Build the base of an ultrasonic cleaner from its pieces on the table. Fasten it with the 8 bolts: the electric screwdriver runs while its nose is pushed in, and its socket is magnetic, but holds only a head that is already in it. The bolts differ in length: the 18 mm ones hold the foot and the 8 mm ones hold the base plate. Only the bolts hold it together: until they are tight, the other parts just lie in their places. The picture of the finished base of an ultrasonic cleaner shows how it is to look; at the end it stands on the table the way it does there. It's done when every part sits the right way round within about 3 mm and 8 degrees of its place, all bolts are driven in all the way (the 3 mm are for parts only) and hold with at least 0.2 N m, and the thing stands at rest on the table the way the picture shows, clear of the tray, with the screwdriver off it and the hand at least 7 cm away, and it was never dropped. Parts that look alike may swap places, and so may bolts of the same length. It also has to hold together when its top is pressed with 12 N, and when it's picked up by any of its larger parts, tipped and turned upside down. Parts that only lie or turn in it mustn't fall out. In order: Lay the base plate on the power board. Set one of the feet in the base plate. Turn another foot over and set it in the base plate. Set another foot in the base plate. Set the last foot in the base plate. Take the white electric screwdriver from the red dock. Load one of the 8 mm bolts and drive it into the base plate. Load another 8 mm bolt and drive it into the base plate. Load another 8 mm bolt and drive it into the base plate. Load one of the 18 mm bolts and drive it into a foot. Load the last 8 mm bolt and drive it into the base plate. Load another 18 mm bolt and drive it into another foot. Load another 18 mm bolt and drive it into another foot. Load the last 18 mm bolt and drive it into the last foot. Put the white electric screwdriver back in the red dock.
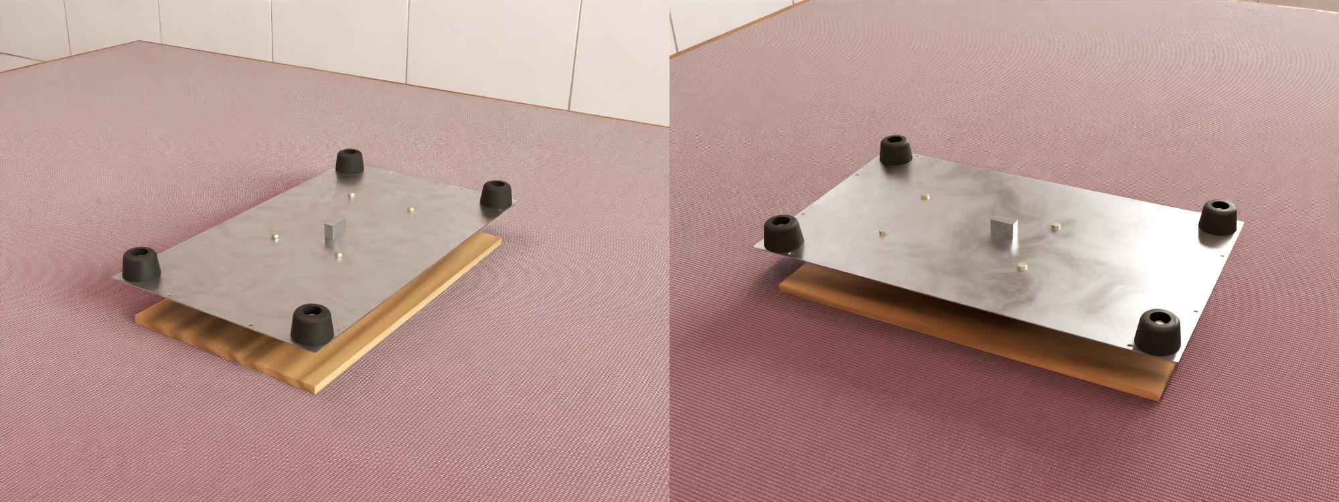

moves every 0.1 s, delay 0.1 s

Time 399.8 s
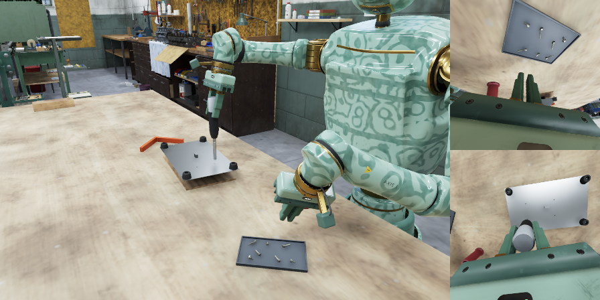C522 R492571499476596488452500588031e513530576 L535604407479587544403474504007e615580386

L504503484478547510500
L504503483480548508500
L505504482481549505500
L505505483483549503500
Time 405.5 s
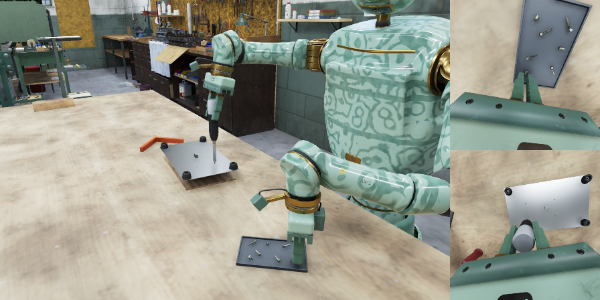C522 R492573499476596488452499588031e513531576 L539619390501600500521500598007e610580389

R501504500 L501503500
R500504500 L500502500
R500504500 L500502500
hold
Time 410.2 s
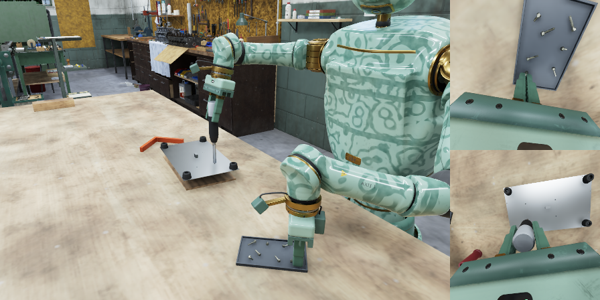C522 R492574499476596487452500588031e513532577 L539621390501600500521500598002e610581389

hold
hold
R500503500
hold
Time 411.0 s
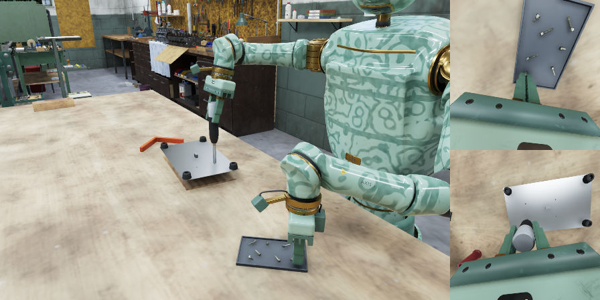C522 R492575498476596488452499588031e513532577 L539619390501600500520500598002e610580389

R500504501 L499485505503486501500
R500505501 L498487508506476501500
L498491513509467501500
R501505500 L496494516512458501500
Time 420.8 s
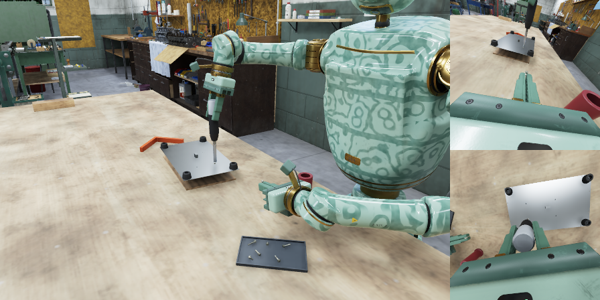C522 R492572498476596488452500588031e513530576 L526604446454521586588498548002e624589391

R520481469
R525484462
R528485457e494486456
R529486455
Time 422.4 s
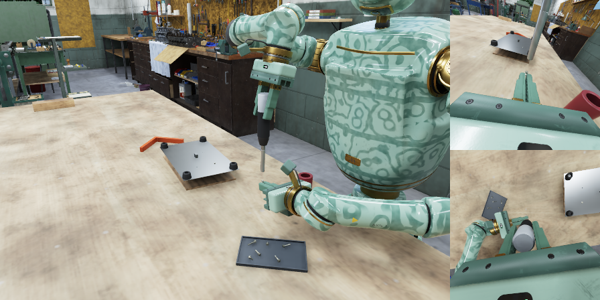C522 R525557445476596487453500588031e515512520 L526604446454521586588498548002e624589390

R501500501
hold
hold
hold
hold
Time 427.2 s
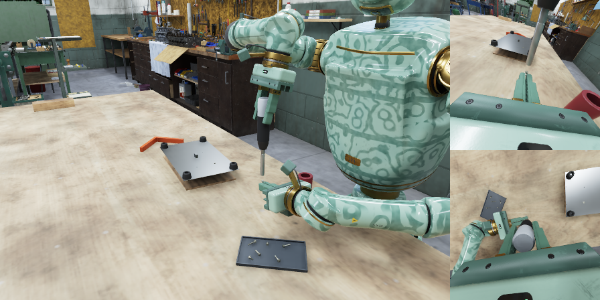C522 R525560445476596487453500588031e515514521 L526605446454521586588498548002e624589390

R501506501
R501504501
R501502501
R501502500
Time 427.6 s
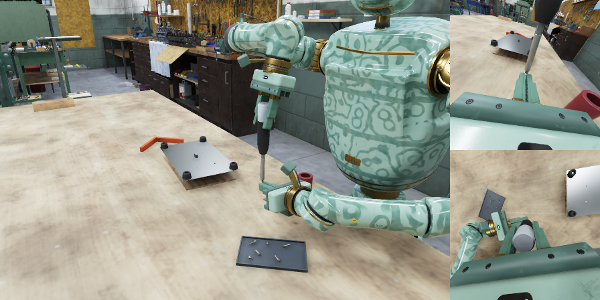C522 R525563445476596487453500588031e514516521 L526605446454521586588498548002e624589390

R501502500
R501502500
R501503501
R501504501
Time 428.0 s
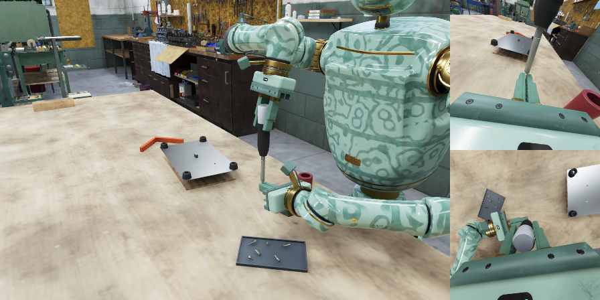C522 R525564445476596487453500588031e514516521 L526605446454521586588498548002e624589390

R501506500
R501506500e499509499
R500506500
hold
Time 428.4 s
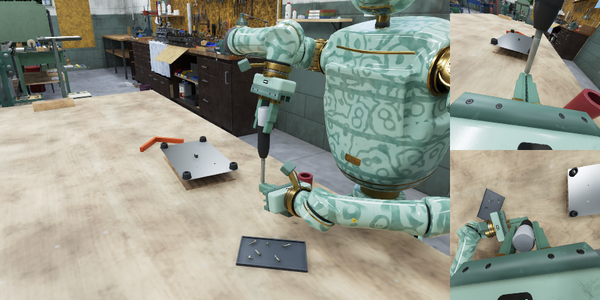C522 R525566445476596487453500588031e514518520 L526605446454522586588498548002e624589390

R500502501
R501500501
R501498501
hold
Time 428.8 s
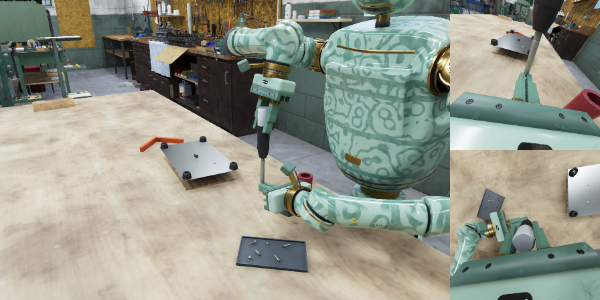C522 R525566445476596487452500588031e514518521 L526605446454521586588498548002e624589391

hold
hold
R501500500
hold
hold
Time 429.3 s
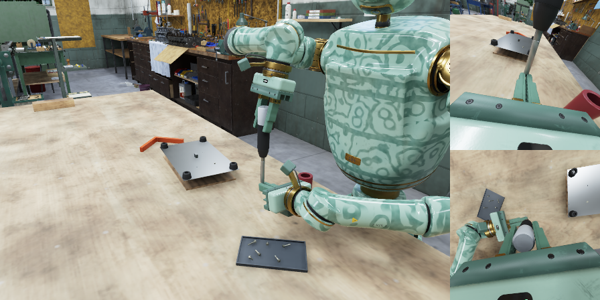C522 R525565445476596488453500588031e514518520 L526605446454521586588498548002e624589391

hold
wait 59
L501498500500500500515
L501498500500500500510
hold
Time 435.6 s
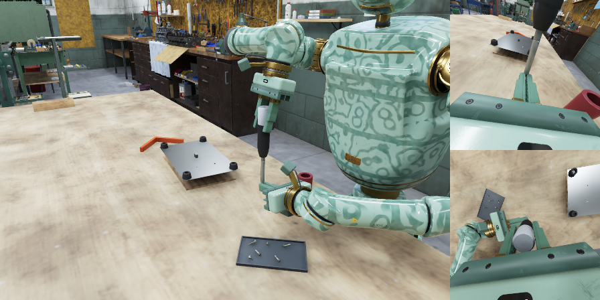C522 R525565445476596488453500588031e514518520 L526605446454521586588498548014e624589390

hold
hold
hold
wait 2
L501500498
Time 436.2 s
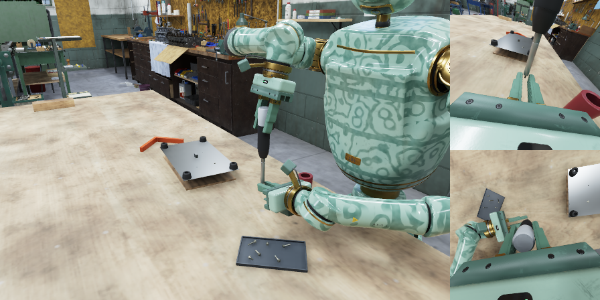C522 R525566445476596487453500588031e514518520 L526604446454521586588498548012e624589390

R500497501 L503499494499500502500
R500495501 L505498490496501504500
R500491501 L506498487490503509500
R498488503 L505499485483506514500
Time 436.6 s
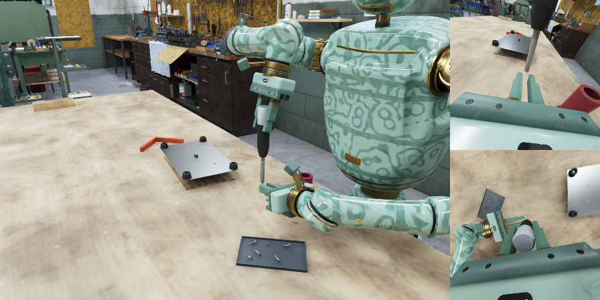C522 R525565445476596487453500588031e514518521 L528604443454522586588504547012e625588389

R493488509 L503501485474510521500
R487491517 L501503486468514527500
R479494526 L499503487465518529500
R474497533 L498502487465521529500
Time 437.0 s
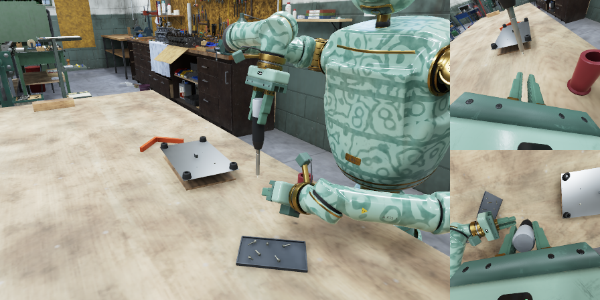C522 R521561450476596487452500588031e513515525 L528605437457540581585548522012e625585386

R471500538 L498503487465524528500
R469501541e492512543 L499503487465527527500
R468502541 L499503486466529526500e486492500
R467503541 L499503486467531524500
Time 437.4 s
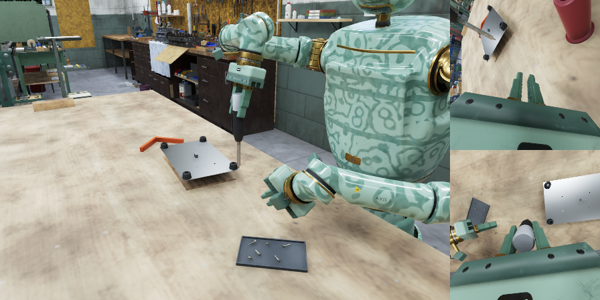C522 R508561466476596487452500588031e509518542 L527606431463561570555575463012e620581384

R467502542 L499504486468534522500
R467500542 L499502486469536520500
R469500541 L499502486471538518500
R469500540 L499501486472540516500
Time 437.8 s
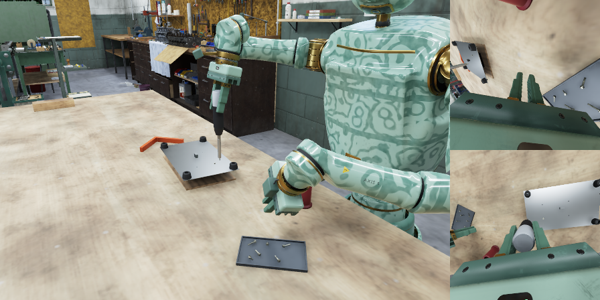C522 R494562484476596487452500588031e509524560 L527608425472579554501556417012e613577384

R468501539 L500501485473542514500
R468502539 L500501484474543511500
R468502538 L500501485476544509500
R468502538 L499501485477545507500e482492507
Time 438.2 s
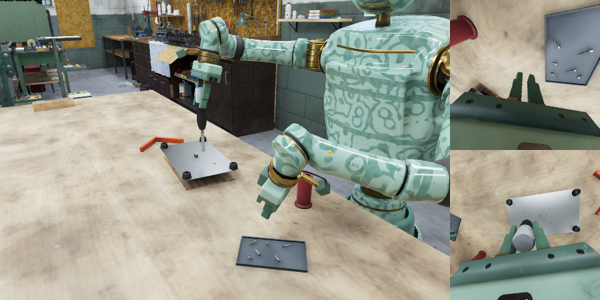C522 R481563500476596487452500588031e513527574 L526608418483592535440519422012e606572385

R470504536 L500501484478546504500
R475506532 L500501484480546501500
R482508525 L500502486483543499500
R488508517 L499505489486537498500
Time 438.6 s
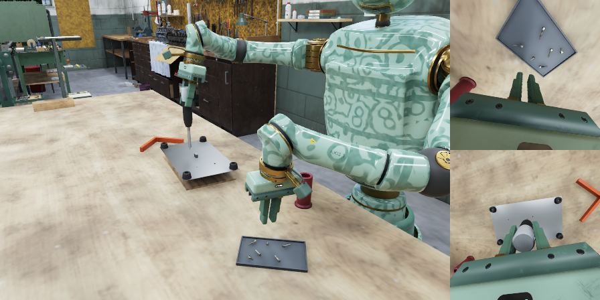C522 R469566515476596487452500588031e516531583 L526609412495599514403498475012e599568388

R494508508 L500508492489528498500
R498507503 L500510494493518498500
R500506501 L501511497496509499500
R501503500 L501510500
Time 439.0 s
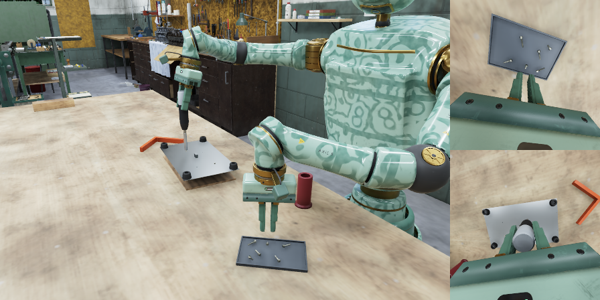C522 R467570518476596487453500588031e517533585 L525613408501600501401501511012e595567391

R501501500 L501507501
R501500500 L500503500500500500500
L500501500
hold
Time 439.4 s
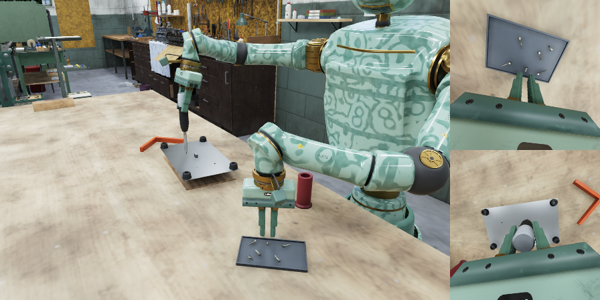C522 R466571518476596487453500588031e517533585 L525616408501600500401501512012e595569392

hold
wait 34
R501499500 L500500499
R502500500 L500502498
R502501500 L500505496500501500500
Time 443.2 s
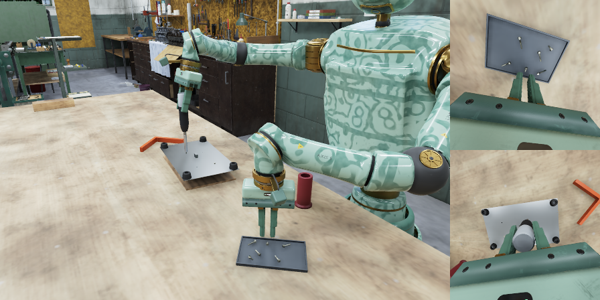C522 R466571518476596487453500588031e517533585 L525616408501600500401501512012e595569392

R501501501 L500507495
R501501500 L500507496500501501500
R501501500 L501505498
R501501500 L501504499
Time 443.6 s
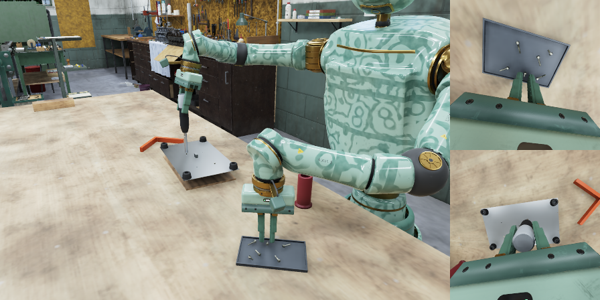C522 R467572518476596487453500588031e518534585 L525619407500600500401500513012e596570392

R501501500 L501504500
R500502500 L501503500
R500502500 L501501500500500500497
R501501501 L501500500500500500505
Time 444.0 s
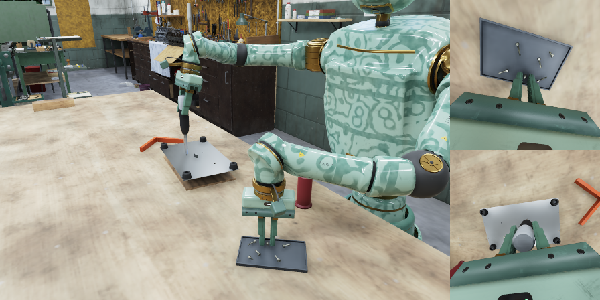C522 R467574518476596487453500588031e518534585 L525621406500600500401500514012e596571393

R501502500 L501500500500500500505
hold
L500499500500500500505
hold
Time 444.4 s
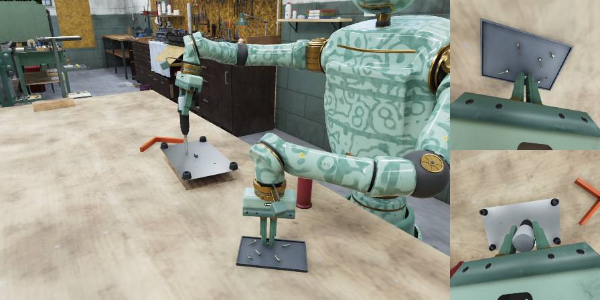C522 R467574518476596487453500588031e518534585 L525621406500600500401500514006e596571393

hold
L500500499
R500502501 L499500498
L499499497
R500503501 L499499497500500500514
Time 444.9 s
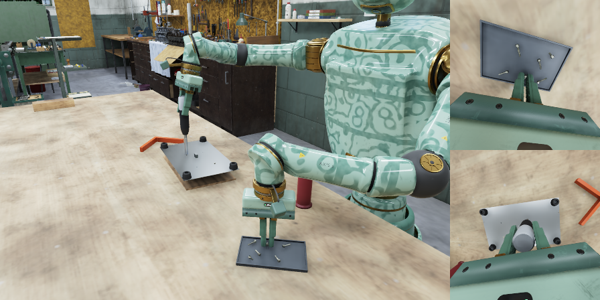C522 R467574518476596487453500588031e518534585 L525621406500600501401500514006e596571393

L499499498500500500505
R501502500
L500500500500500500495
hold
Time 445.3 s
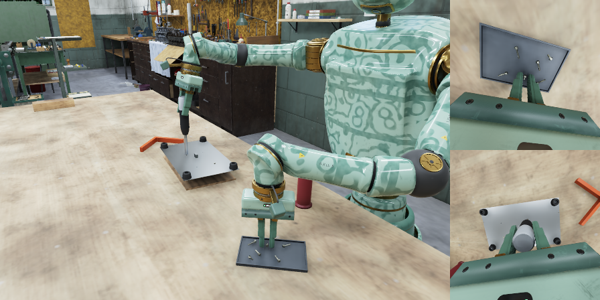C522 R467574518476596487453500588031e518535586 L525620405500600501401500514011e596571393

hold
hold
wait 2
L500499501500500500503
hold
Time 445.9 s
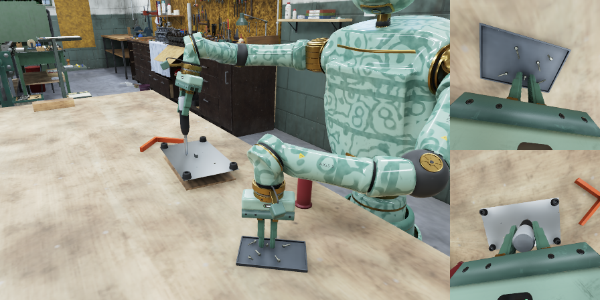C522 R467574518476596487453500588031e518535586 L525621405500600501401500514013e596571393

L500499500500500500497
hold
hold
hold
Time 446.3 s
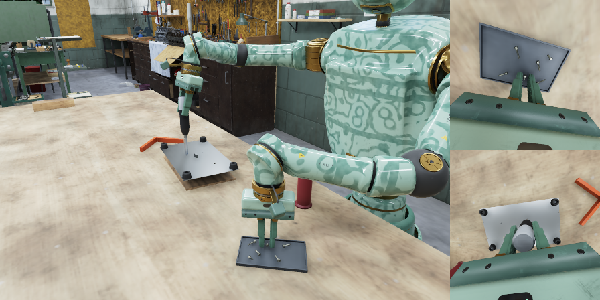C522 R467574518476596487453500588031e518535586 L525620405500600501401500514012e596571393

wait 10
L501497501
R501503500 L501493501e500501500
L501489502
L500488503
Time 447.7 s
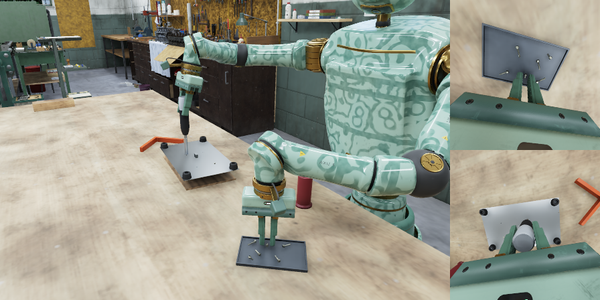C522 R467574518475596487453500588031e518535586 L525619405500600501401500514012e596571392

R500503500 L500490504
L501495505
L501498503
hold
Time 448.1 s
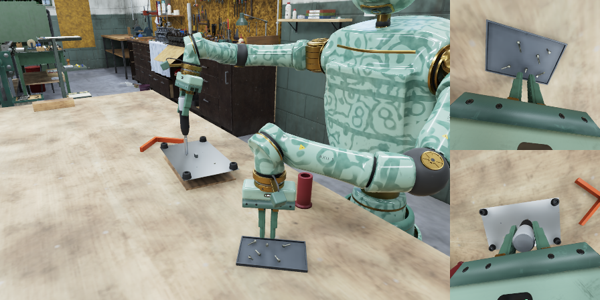C522 R467574518476596487453500588031e518535585 L525615407500600501401500514012e595570392

R500504500
hold
R500504500
R500505500
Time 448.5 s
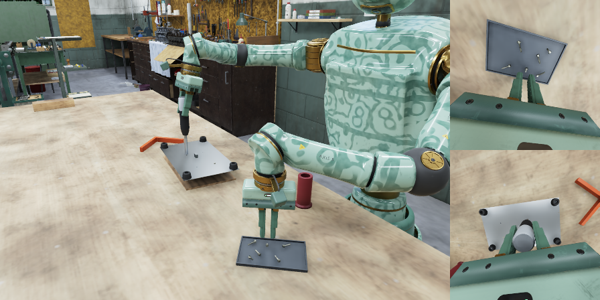C522 R467574518476596487453500588031e518535585 L525615407500600501401500514012e595570392

hold
hold
L500500501
R500504500
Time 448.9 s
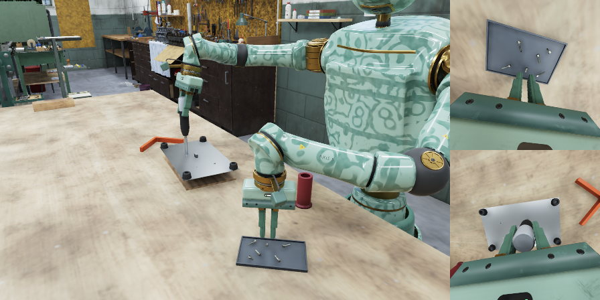C522 R467575518476596487452500588031e518535585 L525615407500600501401500514012e595570392

R500505500
hold
R500505500
R501505500
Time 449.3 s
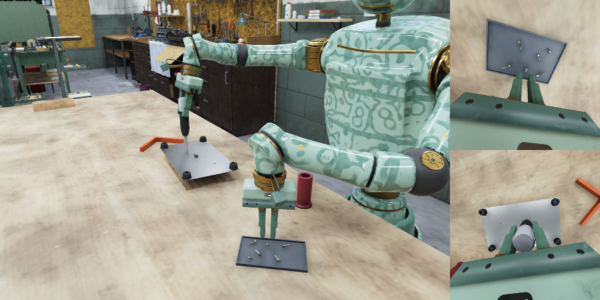C522 R467575518476596487452500588031e518535585 L525615407500600501401500514012e595570392

R500506501
hold
hold
hold
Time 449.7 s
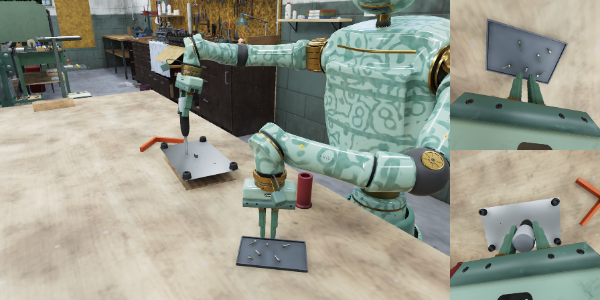C522 R467575518476596487452500588031e518535586 L525615407500600501401500514012e595570392

hold
R500505500
hold
hold
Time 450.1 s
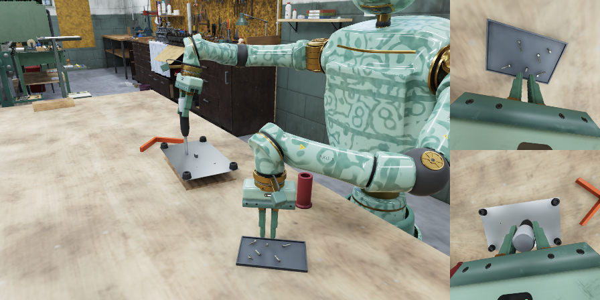C522 R467575518476596487453500588031e518535586 L525615407500600501401500514012e595570392

hold
hold
hold
hold
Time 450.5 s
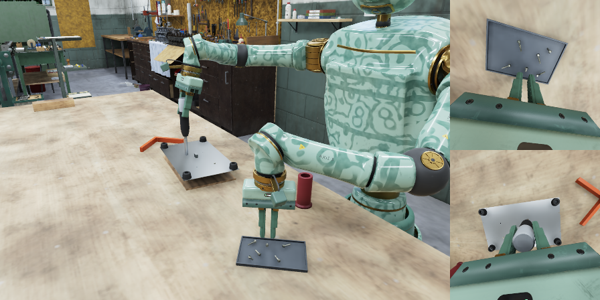C522 R467575518476596487452500588031e518535586 L525615407500600501401500514012e595570392

hold
hold
hold
hold
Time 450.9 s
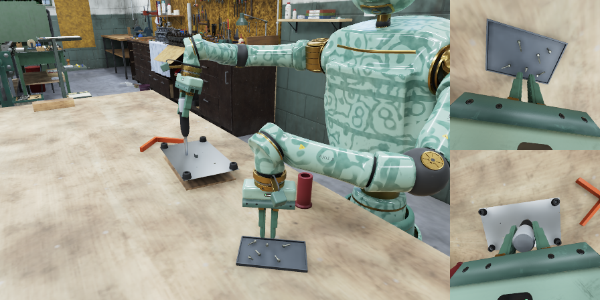C522 R467575518476596487452500588031e518535586 L525615407500600501401500514012e595570392

hold
hold
hold
hold
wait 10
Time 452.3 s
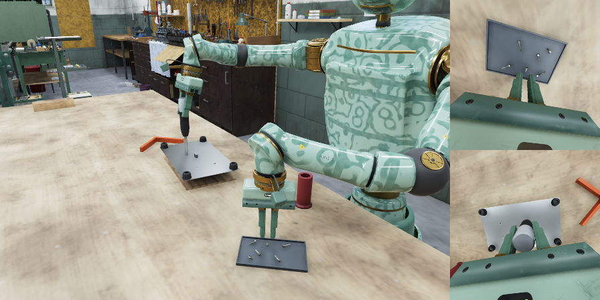C522 R467575518476596487452500588031e518535586 L525615407500600501401500514012e595570392

hold
hold
hold
hold
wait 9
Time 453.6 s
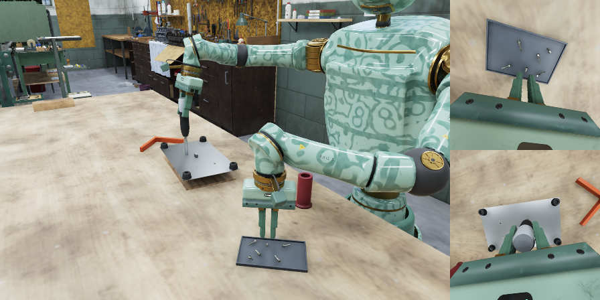C522 R467575518476596487452500588031e518535586 L525615407500600501401500514012e595570392

hold
hold
hold
R500503500 L500500500
R500501500 L500501500
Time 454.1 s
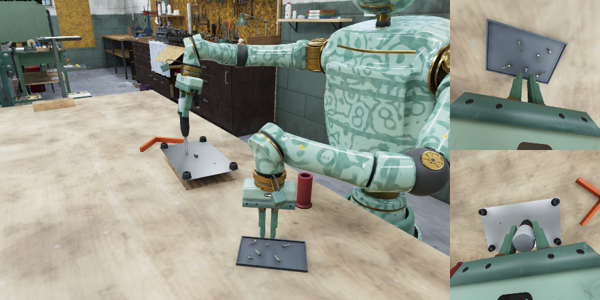C522 R467575518476596487452500588031e518535586 L525615407500600501401500514012e595570392

R501497500 L500503500
R501490500 L500505500
R501485501 L500506501500499500500
R501480501 L501505501
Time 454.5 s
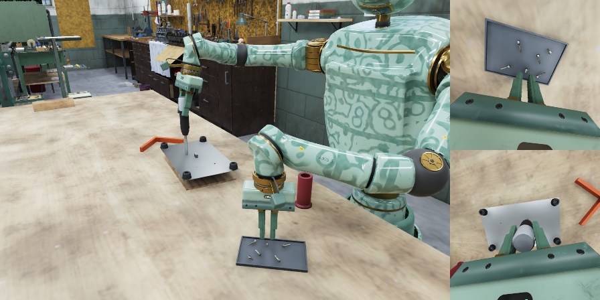C522 R467574518476596487453500588031e518535585 L525617407500600501401500514012e596570392

R501484500 L502505501500499500500
R500491500 L501505500
L500504500
L500503500
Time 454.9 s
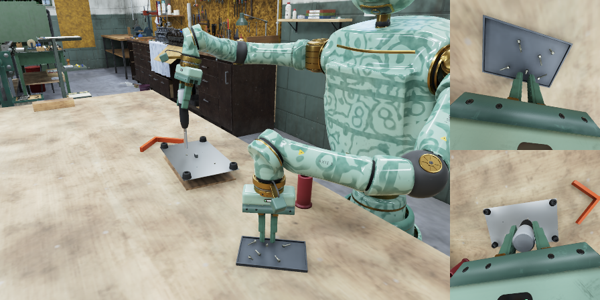C522 R467568518476596487453500588031e517532585 L525619407501600501401501512012e596571393

R501498500 L501503500
hold
L500501500
hold
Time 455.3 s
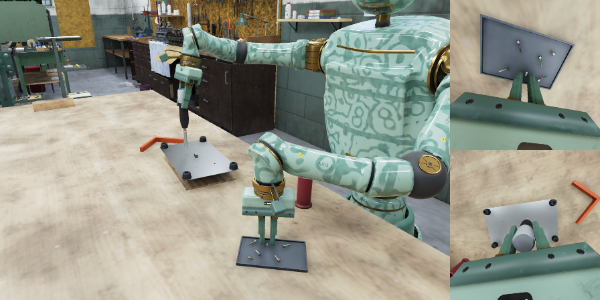C522 R467568518476596487453500588031e517532585 L525621407501600501401501512012e596572393

hold
L501500500
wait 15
L501501500
hold
hold
hold
hold
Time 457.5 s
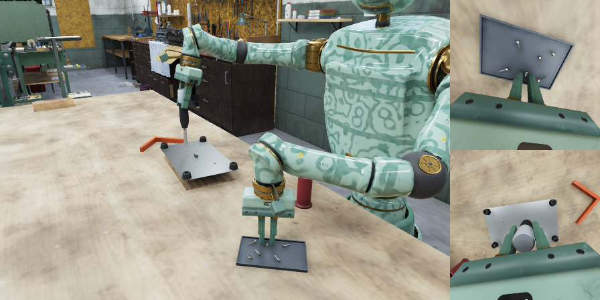C522 R467568518476596487453500588031e517532585 L525621407500600501401500512012e596572393

hold
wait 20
L501501500500500500497
L501501500500500500505
L501502500500500500505
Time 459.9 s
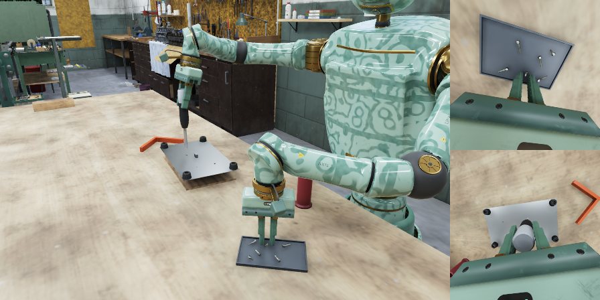C522 R467568518476596487453500588031e517532585 L525621407500600501401500512009e596572393

L501501500500500500505
L501501500500500500505
hold
L501501500500500500505
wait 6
L500498500
L500494500500499500500
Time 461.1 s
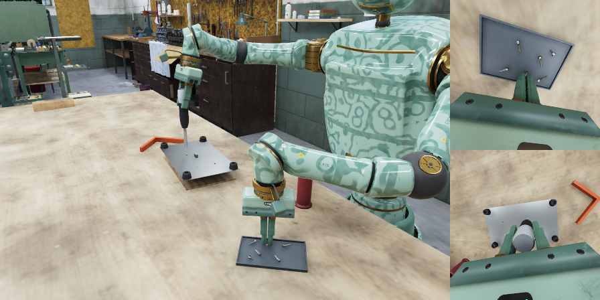C522 R467568518476596487453500588031e517532585 L525621407500600501401500512002e596572393

L500487501501496500500
L501483504503491501500
L501484507507481502500
L501488511510472502500
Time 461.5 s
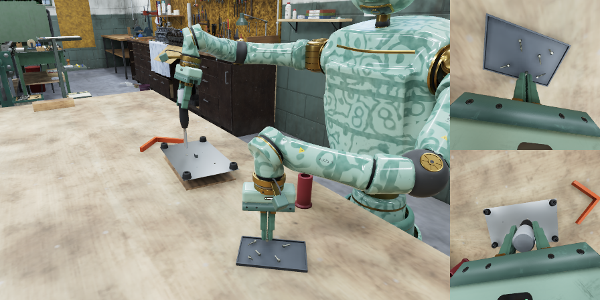C522 R467568518476596487453500588031e517532585 L525616408499600502400499506002e596570392

L501493514514463502500
L501496517517457501500
L501497517520455499500
L500496517521455497500
